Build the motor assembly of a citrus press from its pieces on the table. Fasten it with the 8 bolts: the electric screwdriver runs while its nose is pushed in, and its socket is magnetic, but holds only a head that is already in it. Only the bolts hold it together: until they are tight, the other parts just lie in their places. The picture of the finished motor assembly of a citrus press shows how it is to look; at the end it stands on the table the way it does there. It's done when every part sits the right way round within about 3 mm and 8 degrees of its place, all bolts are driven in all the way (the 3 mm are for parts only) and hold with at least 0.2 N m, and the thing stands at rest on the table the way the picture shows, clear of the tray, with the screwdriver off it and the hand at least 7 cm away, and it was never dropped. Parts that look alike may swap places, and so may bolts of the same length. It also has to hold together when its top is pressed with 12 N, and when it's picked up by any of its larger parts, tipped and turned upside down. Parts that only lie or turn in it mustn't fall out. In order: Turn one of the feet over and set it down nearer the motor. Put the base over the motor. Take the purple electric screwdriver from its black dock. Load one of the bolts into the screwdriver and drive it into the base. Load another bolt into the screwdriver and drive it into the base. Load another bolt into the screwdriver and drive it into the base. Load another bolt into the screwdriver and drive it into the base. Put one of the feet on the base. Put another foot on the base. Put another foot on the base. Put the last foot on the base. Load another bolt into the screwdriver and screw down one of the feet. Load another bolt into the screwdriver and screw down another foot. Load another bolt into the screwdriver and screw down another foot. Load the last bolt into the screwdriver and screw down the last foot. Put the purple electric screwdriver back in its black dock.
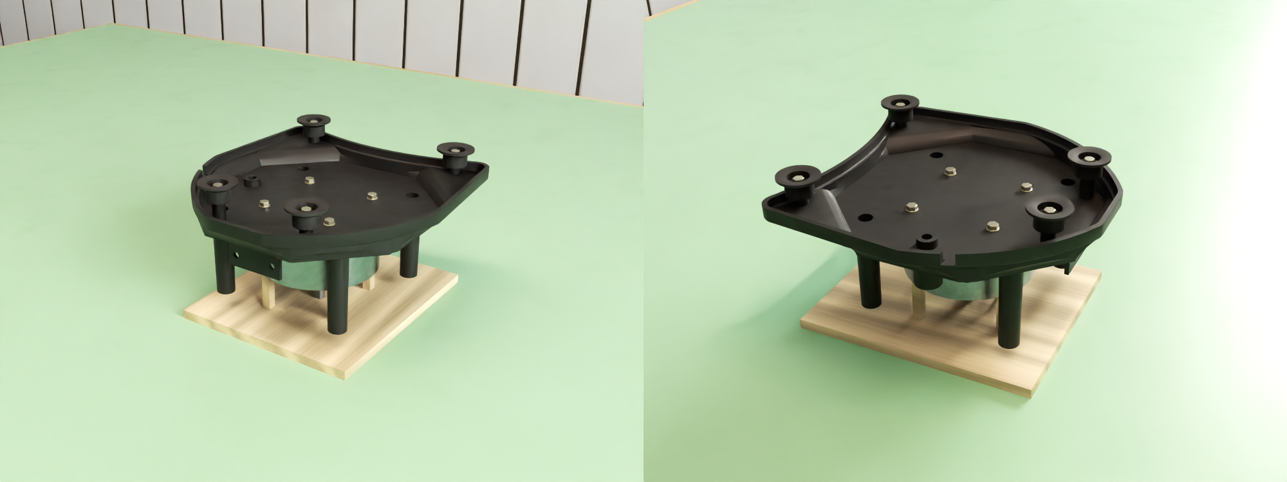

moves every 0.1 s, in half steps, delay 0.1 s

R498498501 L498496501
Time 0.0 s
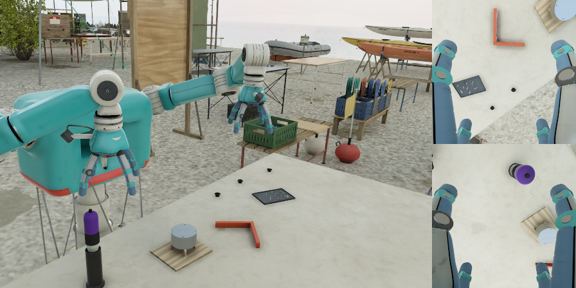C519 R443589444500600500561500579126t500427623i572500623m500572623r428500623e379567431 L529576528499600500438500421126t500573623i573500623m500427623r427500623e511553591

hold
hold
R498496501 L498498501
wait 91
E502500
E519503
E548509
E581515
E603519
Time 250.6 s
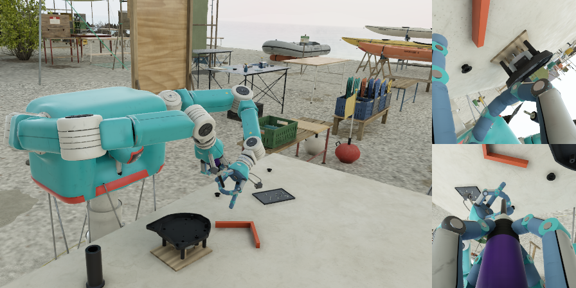C519 R503604511523578558416486552028t500478620i521500619m500519619r479500620e429562442 L513640536449557435579500439000t500504610i581500619m500495610r418500619e528577635

Ri466506474m499464472r535506474
Ri466506474m499464472r535506474
Ri466506474m499464472r535506474
Ri466506474m499464472r535506474
Ri466506474m499464472r535506474
Ri466506474m499464472r535506475
Ri466506474m499464472r535506475
Ri466506474m499464472r535506474
Ri466506474m499464472r535506474
Ri466506474m499464472r535506474
Ri466506474m499464472r535506474
Ri466506474m499464472r535506474
Ri466506474m499464472r535506474
Ri466506474m499464472r535506474
Ri466506474m499464472r535506474
Ri466506474m499464472r535506474
Ri466506474m499464472r535506474
Ri466506474m499464472r535506474
Ri466506474m499464472r535506474
Ri466506474m499464472r535506474
Ri466506474m499464472r535506474
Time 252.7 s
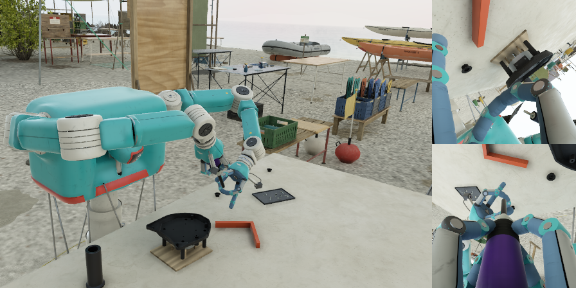C519 R503604511523578558416486552028t500478620i521500619m500519619r479500620e429562442 L513640536449557435579500439000t500504610i581500619m500495610r418500619e528577635

Ri466506474m499464472r535506474
Ri466506474m499464472r535506474
Ri466506474m499464472r535506474
Ri466506474m499464472r535506474
Ri466506474m499464472r535506474
Ri466506474m499464472r535506474
Ri466506474m499464472r535506474
Ri466506474m499464472r535506474
Ri466506474m499464472r535506474
Ri466506474m499464472r535506474
Ri466506474m499464472r535506474
Ri466506474m499464472r535506474
Ri466506474m499464472r535506474
Ri466506474m499464472r535506474
Ri466506474m499464472r535506474
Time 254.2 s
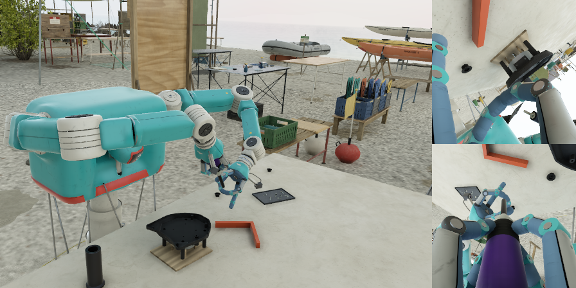C519 R503604511523578558416486552028t500478620i521500619m500519619r479500620e429562442 L513640536449557435579500439000t500504610i581500619m500495610r418500619e528577635

Ri466506474m499464472r535506474
Ri466506474m499464472r535506474
Ri466506474m499464472r535506474
Ri466506474m499464472r535506474
Ri466506474m499464472r535506474
Ri466506474m499464472r535506474
Ri466506474m499464472r535506474
Ri466506474m499464472r535506474
Ri466506474m499464472r535506474
Ri466506474m499464472r535506474
Ri466506474m499464472r535506474
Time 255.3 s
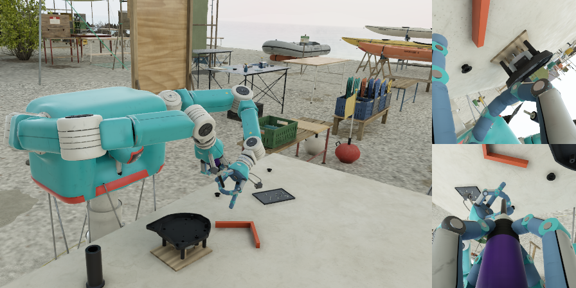C519 R503604511523578558416486552028t500478620i521500619m500519619r479500620e429562442 L513640536449557435579500439000t500504610i581500619m500495610r418500619e528577635

Ri466506474m499464472r535506474
Ri466506474m499464472r535506474
Ri466506474m499464472r535506474
Ri466506474m499464472r535506474
Ri466506474m499464472r535506474
Ri466506474m499464472r535506474
Ri466506474m499464472r535506474
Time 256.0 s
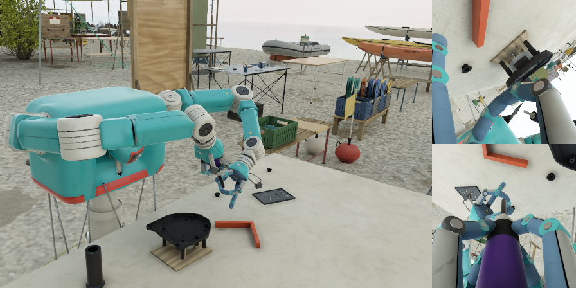C519 R503604511523578558416486552028t500478620i521500619m500519619r479500620e429562442 L513640536449557435579500439000t500504610i581500619m500495610r418500619e528577635

Ri466506474m499464472r535506474
Ri466506474m499464472r535506474
Ri466506474m499464472r535506474
Ri466506474m499464472r535506474
Ri466506474m499464472r535506474
Ri466506474m499464472r535506474
Ri466506474m499464472r535506474
Ri466506474m499464472r535506474
Ri466506474m499464472r535506474
Ri466506474m499464472r535506474
Ri466506474m499464472r535506474
Ri466506474m499464472r535506474
Ri466506474m499464472r535506474
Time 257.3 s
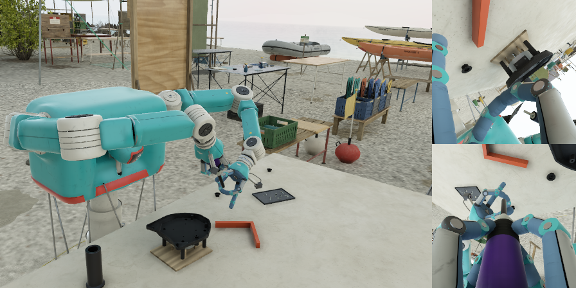C519 R503604511523578558416486552028t500478620i521500619m500519619r479500620e429562442 L513640536449557435579500439000t500504610i581500619m500495610r418500619e528577635

Ri466506474m499464472r535506474
Ri466506474m499464472r535506474
Ri466506474m499464472r535506474
Ri466506474m499464472r535506474
Ri466506474m499464472r535506474
Ri466506474m499464472r535506474
Ri466506474m499464472r535506474
Ri466506474m499464473r535506474
Ri466506474m499464473r535506474
Ri466506474m499464472r535506474
Ri466506474m499464472r535506474
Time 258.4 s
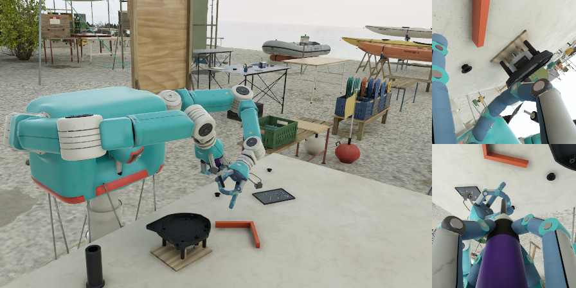C519 R503604511523578558416486552028t500478620i521500619m500519620r479500620e429562442 L513640536449557435579500439000t500504610i581500619m500495610r418500619e528577635

Ri466506474m499464472r535506474
Ri466506474m499464472r535506474
Ri466506474m499464472r535506474
Ri466506474m499464472r535506474
Ri466506474m499464472r535506474
Ri466506474m499464472r535506474
Ri466506474m499464472r535506474
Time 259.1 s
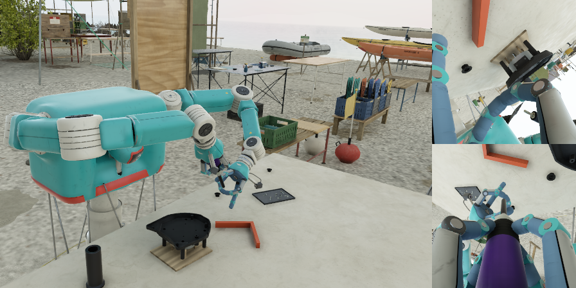C519 R503604511523578558416486552028t500478620i521500619m500519620r479500620e429562442 L513640536449557435579500439000t500504610i581500619m500495610r418500619e528577635

Ri466506474m499464472r535506474
Ri466506474m499464472r535506474
Ri466506474m499464472r535506474
Ri466506474m499464472r535506474
Ri466506474m499464472r535506474
Ri466506474m499464472r535506474
Ri466506474m499464472r535506474
Ri466506474m499464472r535506474
Ri466506474m499464472r535506474
Ri466506474m499464472r535506474
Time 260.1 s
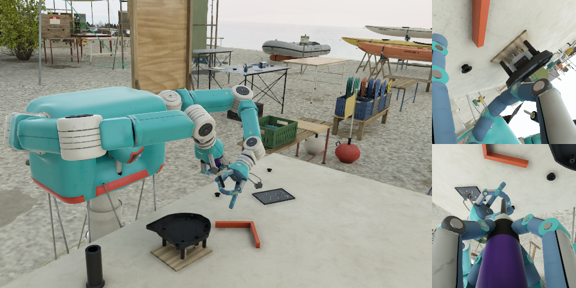C519 R503604511523578558416486552028t500478620i521500619m500519620r479500620e429562442 L513640536449557435579500439000t500504610i581500619m500495610r418500619e528577635

Ri466506474m499464472r535506474
Ri466506474m499464472r535506474
Ri466506474m499464472r535506474
Ri466506474m499464472r535506474
Ri466506474m499464472r535506474
Ri466506474m499464472r535506474
Ri466506474m499464472r535506474
Ri466506474m499464472r535506474
Ri466506474m499464472r535506474
Ri466506474m499464472r535506474
Ri466506474m499464472r535506474
Ri466506474m499464472r535506474
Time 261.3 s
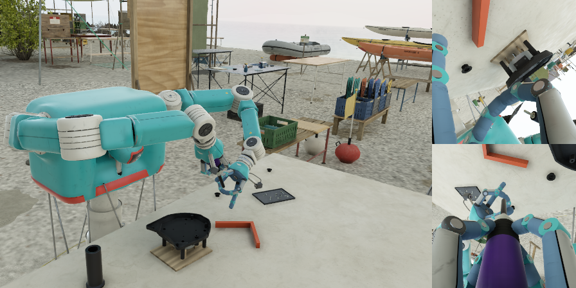C519 R503604511523578558416486552028t500478620i521500619m500519620r479500620e429562442 L513640536449557435579500439000t500504610i581500619m500495610r418500619e528577635

Ri466506474m499464472r535506474
Ri466506474m499464472r535506474
Ri466506474m499464472r535506474
Ri466506474m499464472r535506474
Ri466506474m499464472r535506474
Ri466506474m499464472r535506474
Ri466506474m499464472r535506474
Ri466506474m499464472r535506474
Ri466506474m499464472r535506474
Ri466506474m499464472r535506474
Ri466506474m499464472r535506474
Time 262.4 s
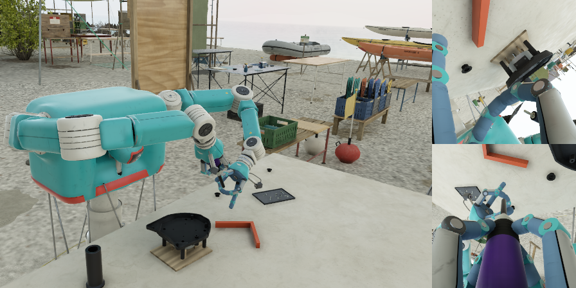C519 R503604511523578558416486552028t500478620i521500619m500519620r479500620e429562442 L513640536449557435579500439000t500504610i581500619m500495610r418500619e528577635

Ri466506474m499464472r535506474
Ri466506474m499464472r535506474
Ri466506474m499464472r535506474
Ri466506474m499464472r535506474
Ri466506474m499464472r535506474
Ri466506474m499464472r535506474
Ri466506474m499464472r535506474
Ri466506474m499464472r535506474
Ri466506474m499464472r535506474
Ri466506474m499464472r535506474
Ri466506474m499464472r535506474
Ri466506474m499464472r535506474
Ri466506474m499464472r535506474
Ri466506474m499464472r535506474
Ri466506474m499464472r535506474
Ri466506474m499464472r535506474
Ri466506474m499464472r535506474
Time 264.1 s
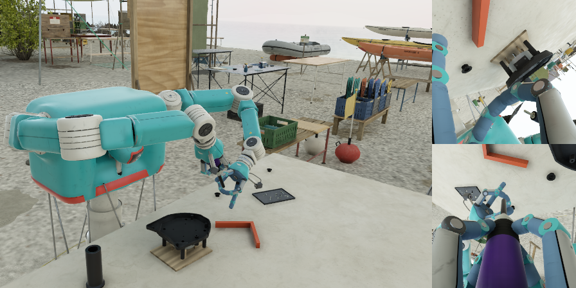C519 R503604511523578558416486552028t500478620i521500619m500519620r479500620e429562442 L513640536449557435579500439000t500504610i581500619m500495610r418500619e528577635

Ri466506474m499464472r535506474
Ri466506474m499464472r535506474
Ri466506474m499464472r535506474
Ri466506474m499464472r535506474
Ri466506474m499464472r535506474
Ri466506474m499464472r535506474
R491494499497504503500i466506474m499464472r535506474 L502492506t500499499i501500499m500503497r499500499
R481490491492512507500i466506474m499464472r535506474 L511484513t500502500i508500495m500500499r493500495
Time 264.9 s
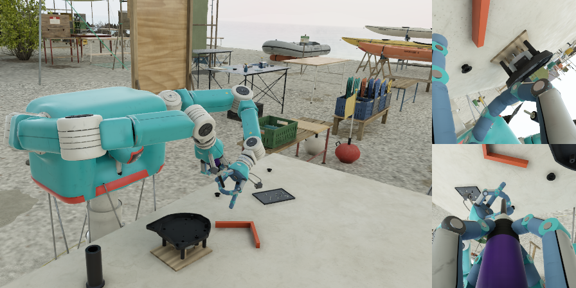C519 R503604511523578557416486553028t500478620i521500619m500519620r479500620e429562442 L513640536449557435579500439000t500504610i581500619m500495610r418500619e528577635

R465484482482524516500i466506474m499464472r535506474 L524482530496514487500t500504501i511500493m500497500r489500493
R447480471472536525500i466506474m499464472r535506474 L540488546491534465500t500505502i512500491m500496501r490500493
R434478464464546532500i466506474m499464472r535506474 L548500554488550449500t500503501i508500493r492500494
R427476460459552536500i466506474m499464472r535506474 L548510554487556443500i504500497r495500496
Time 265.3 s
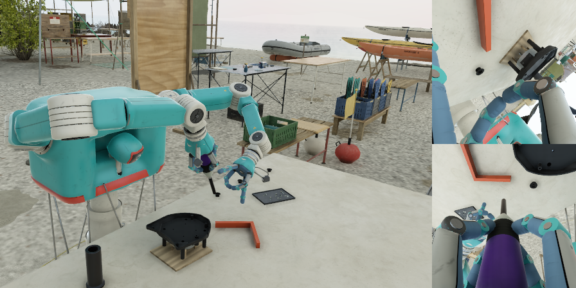C519 R490601503519593531439486578028t500478620i521500619m500519620r479500620e423546443 L522639546450567445556477421003t500508611i593500612m500492611r406500611e526574639

R426478458459554538500i466506474m499464472r535506474 L548516554484558442500
R428484458461552535500i466506474m499464472r535506474 L546514553483560440500t500501500m500499500
R439502467467542529500i466506474m499464471r535506474 L545514551485562440500t500504500i502500498m500496500
R457524478481526519500i466506474m499464471r535506474 L548512552486564442500
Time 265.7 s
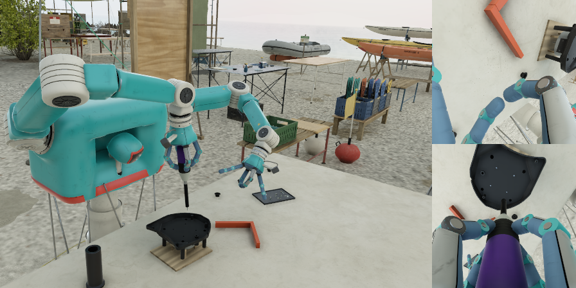C519 R476601494502600502471499596028t500478620i521500619m500519619r479500620e419532450 L533643558461581456501453412008t500511611i596500609m500490611r404500609e524573642

R476536489490510509500i466506474m499464472r535506474 L547514550490566449500
R489532493497502503500i466506474m499465472r535506474 L548514548494572454500
R495522497i466506474m499465471r535506474 L546514546498576459500e504496492
R496512499i466506474m499464471r535506474 L547516548500576460500
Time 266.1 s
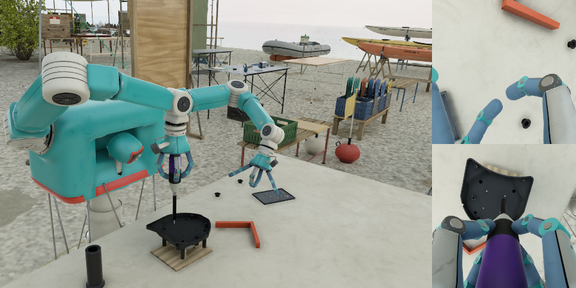C519 R474607493500600500474500596028t500478620i521500619m500519619r479500620e420534449 L542647567469590469449457426011t500512611i596500609m500488611r404500609e524573642

R496504501i466506474m499464472r535506474 L547514548503576461500
R497498503i466506474m499465472r535506474 L547516550503578461500
Ri466506474m499465471r535506474 L547516548503578463500
Ri466506474m499464471r535506474 L543518545504578465500
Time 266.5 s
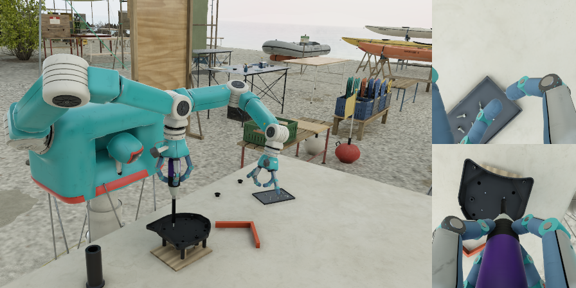C519 R474609493500600500473500596028t500478620i521500619m500519619r479500620e420534449 L554652579485598486405481475011t500512611i596500608m500488611r404500609e524573643

Ri466506474m499465471r535506474 L540526540508578470500
Ri466506474m499465471r535506474 L536538535511576476500
Ri466506474m499465471r535506474 L527536525513564481500
Ri466506474m499465472r535506474 L516524516508544487500
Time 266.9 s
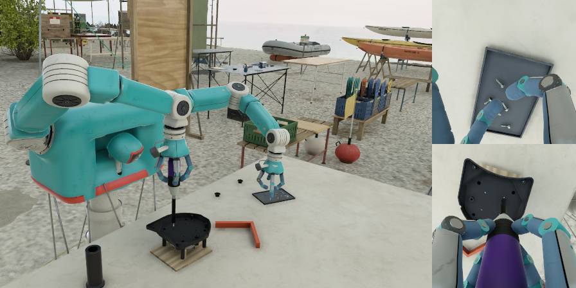C519 R474609493500600500473500596028t500478620i521500619m500519619r479500620e420534449 L562660586497600498403498524011t500512611i596500608m500488611r404500609e525576642

Ri466506474m499465472r535506474 L507510510504524492500
Ri466506474m499465471r535506474 L502502506
Ri466506474m499465471r535506474 L499498503502502499500
Ri466506474m499465471r535506474
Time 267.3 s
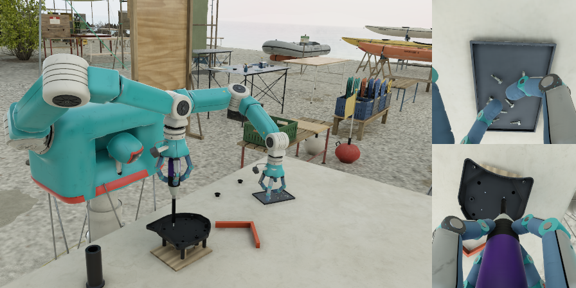C519 R474609493500600500473500596028t500478620i521500619m500519619r479500620e420534449 L562661587499600500405499531011t500512611i596500608m500488611r404500609e525577641

Ri466506474m499465472r535506474
Ri466506474m499465472r535506474
Ri466506474m499465471r535506474
Ri466506474m499465471r535506474
Ri466506474m499465471r535506474
Ri466506474m499465471r535506474
Ri466506474m499465471r535506474
Ri466506474m499465471r535506474
Ri466506474m499465471r535506474
Ri466506474m499465471r535506474
Ri466506474m499465471r535506474
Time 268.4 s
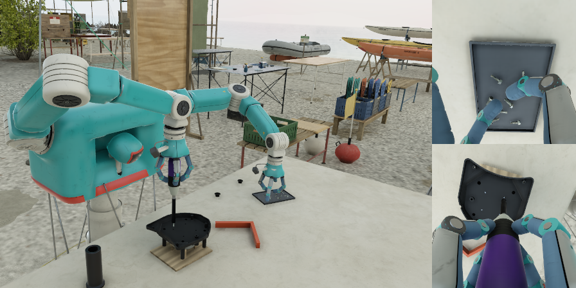C519 R474609493500600500473500596028t500478620i521500619m500519619r479500620e420534449 L562661587499600500405499531011t500512611i596500608m500488611r404500609e525577641

Ri466506474m499465471r535506474
Ri466506474m499465471r535506474
Ri466506474m499465471r535506474
Ri466506474m499465471r535506474
Ri466506474m499465471r535506474
Ri466506474m499465471r535506474
Ri466506474m499465471r535506474
Ri466506474m499465471r535506474
Ri466506474m499465471r535506474
Ri466506474m499465471r535506474
Ri466506474m499465471r535506474
Ri466506474m499465471r535506474
Ri466506474m499465471r535506474
Ri466506474m499465471r535506474
Ri466506474m499465472r535506474
Ri466506474m499465472r535506474
Ri466506474m499465471r535506474
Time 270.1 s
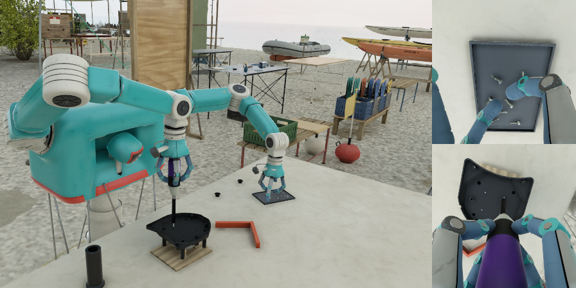C519 R474609493500600500473500596028t500478620i521500619m500519619r479500620e420534449 L562661587499600500405499531011t500512611i596500608m500488611r404500609e525577641

Ri466506474m499465471r535506474
Ri466506474m499465471r535506474
Ri466506474m499465472r535506474
Ri466506474m499465472r535506474
Ri466506475m499465472r535506474
Ri466506474m499465471r535506474
Ri466506474m499465471r535506474
Ri466505475m499465472r535506474
Ri466505475m499465472r535506474
Ri466505475m499465472r535506474
Ri466505474m499465471r535506474
Ri466505474m499465471r535505474
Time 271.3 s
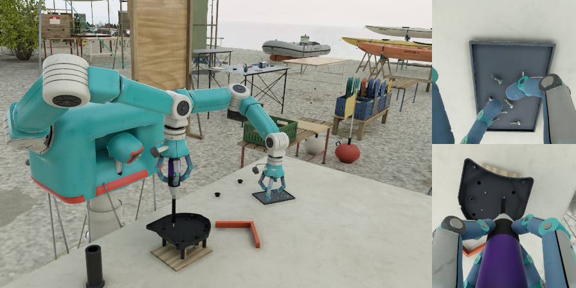C519 R474609493500600500473500596028t500478620i521500619m500519619r479500620e420534449 L562661587499600500405499531011t500512611i596500608m500488611r404500609e525577641

Ri466505475m499465472r535505474
Ri466505475m499465472r535505474
Ri466505475m499465472r535505474
Ri466505475m499465472r535505474
Ri466505475m499465472r535505474
Ri466505475m499465472r535505474
Ri466505475m499465472r535505474
Ri466505475m499465472r535505474
Ri466505475m499465472r535505474
Ri466505475m499465472r535505474
Ri466505475m499465472r535505474
Ri466505475m499465472r535505474
Ri466505475m499465472r535505474
Ri466505475m499465472r535505474
Ri466505475m499465472r535505474
Ri466505475m499465472r535505474
Ri466505475m499465472r535505474
Ri466505475m499465472r535505474
Ri466505475m499465472r535505474
Ri466505475m499465472r535505474
Ri466505475m499465472r535505474
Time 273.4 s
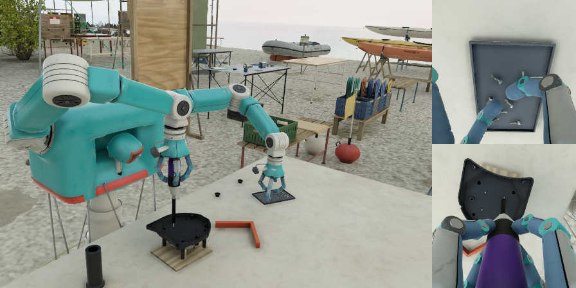C519 R474609493500600500473500596028t500478620i521500619m500519619r479500620e420534449 L562661587499600500405499531011t500512611i596500608m500488611r404500609e525577641

Ri466505475m499465472r535505474
R496496501i466505475m499465472r535505474
R496500501i466505475m499465472r535505474
R496504501i466505475m499465472r535505474
R498504501i466505475m499465472r535505474
R498502501i466505475m499465472r535505474
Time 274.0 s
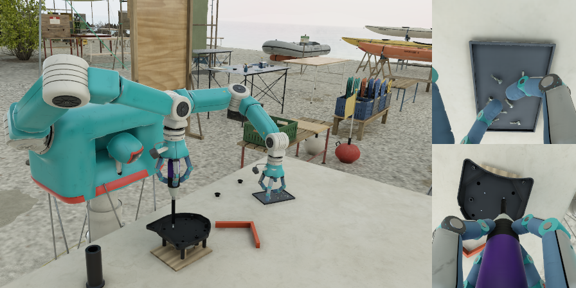C519 R474610493500600500473500596028t500478620i521500619m500519619r479500620e420535449 L562661587499600500405499531011t500512611i596500608m500488611r404500609e525577641

R498500501i466505475m499465472r535505474
R496500501i466505475m499465472r535505474
R499500503i466505475m499465472r535505474
R499500503i466505475m499465472r535505474
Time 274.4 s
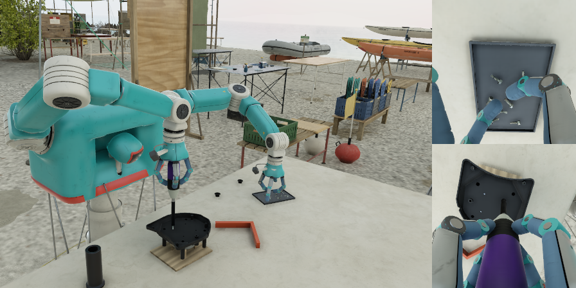C519 R474611493500600500473500596028t500478620i521500619m500519619r479500620e421535449 L562661587499600500405499531011t500512611i596500608m500488611r404500609e525577641

R498500501i466505475m499465472r535505474
R498502501i466505475m499465472r535505474
Ri466505475m499465472r535505474
Ri466505475m499465472r535505474
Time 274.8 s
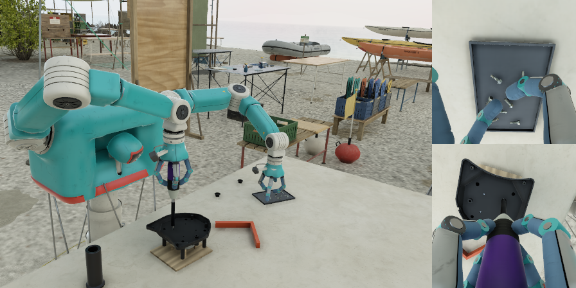C519 R474612493500600500473500596028t500478620i521500619m500519619r479500620e421535449 L562661587499600500405499531011t500512611i596500608m500488611r404500609e525577641

Ri466505475m499465472r535505474
Ri466505475m499465472r535505474
Ri466505475m499465472r535505474
Ri466505475m499465472r535505474
Ri466505475m499465472r535505474
Ri466505475m499465472r535505474
Ri466505475m499465472r535505474
Ri466505475m499465472r535505474
Ri466505475m499465472r535505474
Ri466505475m499465472r535505474
Ri466505475m499465472r535505474
Ri466505475m499465472r535505474
Ri466505475m499465472r535505474
Ri466505475m499465472r535505474
Ri466505475m499465472r535505474
Ri466505475m499465472r535505474
Ri466505475m499465472r535505474
Ri466505475m499465472r535505474
Ri466505475m499465472r535505474
Ri466505475m499465472r535505474
Ri466505475m499465472r535505474
Ri466505475m499465472r535505474
Ri466505475m499465472r535505474
Ri466505475m499465472r535505474
Ri466505475m499465472r535505474
Ri466505475m499465472r535505474
Ri466505475m499465472r535505474
Ri466505475m499465472r535505474
Ri466505475m499465472r535505474
Ri466505475m499465472r535505474
Ri466505475m499465472r535505474
Ri466505475m499465472r535505474
Ri466505475m499465472r535505474
Ri466505475m499465472r535505474
Ri466505475m499465472r535505474
Ri466505475m499465472r535505474
Ri466505475m499465472r535505474
Ri466505475m499465472r535505474
Ri466505475m499465472r535505474
Ri466505475m499465472r535505474
Ri466505475m499465472r535505474
Ri466505475m499465472r535505474
Ri466505475m499465472r535505474
Ri466505475m499465472r535505474
Ri466505475m499465472r535505474
Ri466505475m499465472r535505474
Ri466505475m499465472r535505474
Ri466505475m499465472r535505474
Ri466505475m499465472r535505474
Ri466505475m499465472r535505474
Ri466505475m499465472r535505474
Ri466505475m499465472r535505474
Ri466505475m499465472r535505474
Ri466505475m499465472r535505474
Ri466505475m499465472r535505474
Ri466505475m499465472r535505474
Ri466505475m499465472r535505474
Ri466505475m499465472r535505474
Ri466505475m499465472r535505474
Ri466505475m499465472r535505474
R500496500i466505475m499465472r535505474
R500492500i466505475m499465472r535505474
R500492500i466505475m499465472r535505474
Ri466505475m499465472r535505474
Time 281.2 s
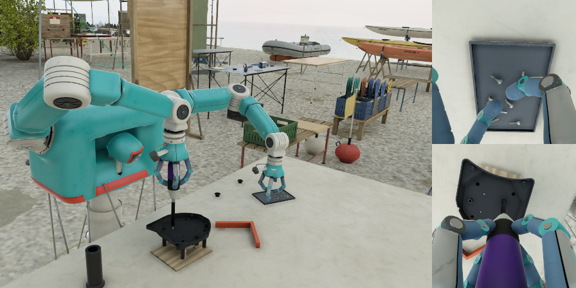C519 R474611493500600500473500596028t500478620i521500619m500519619r479500620e421535449 L562661587499600500405499531011t500512611i596500608m500488611r404500609e525577641

R501494502i466505475m499465472r535505474
R499496503i466505475m499465472r535505474
R498498501i466505475m499465472r535505474
R498500501i466505475m499465472r535505474
R498500501i466505475m499465472r535505474
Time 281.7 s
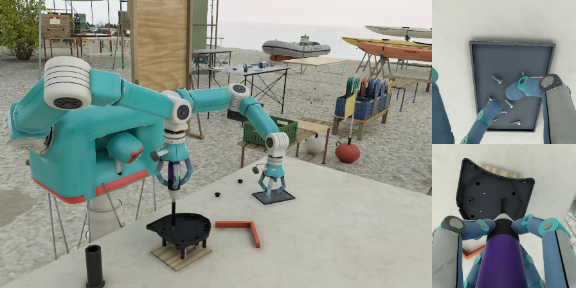C519 R474612493500600500473500596028t500478620i521500619m500519619r479500620e421536449 L562661587499600500405499531011t500512611i596500608m500488611r404500609e525577641

R498500501i466505475m499465472r535505474
Ri466505475m499465472r535505474
Ri466505475m499465472r535505474
Ri466505475m499465472r535505474
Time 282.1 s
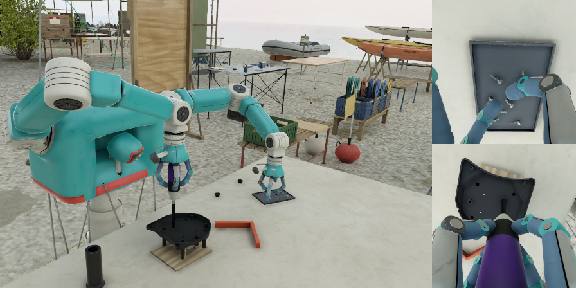C519 R474612493500600500473500596028t500478620i521500619m500519619r479500620e421536449 L562661587499600500405499531011t500512611i596500608m500488611r404500609e525577641

Ri466505475m499465472r535505474
Ri466505475m499465472r535505474
Rt500522488i466505475m499465472r535505474
Ri466505475m499465472r535505474
Ri466505475m499465472r535505474
Ri466505475m499465472r535505474
Ri466505475m499465472r535505474
Ri466505475m499465472r535505474
Ri466505475m499465472r535505474
Ri466505475m499465472r535505474
Ri466505475m499465472r535505474
Ri466505475m499465472r535505474
Ri466505475m499465472r535505474
Ri466505475m499465472r535505474
Ri466505475m499465472r535505474
Ri466505475m499465472r535505474
Ri466505475m499465472r535505474
Ri466505475m499465472r535505474
Ri466505475m499465472r535505474
Ri466505475m499465472r535505474
Rt500522487i466505475m499465472r535505474
Ri466505475m499465472r535505474
R496496501i466505475m499465472r535505474
R494498502i466505475m499465472r535505474
R494496502i466505475m499465472r535505474
Ri466505475m499465472r535505474
R496494501i466505475m499465472r535505474
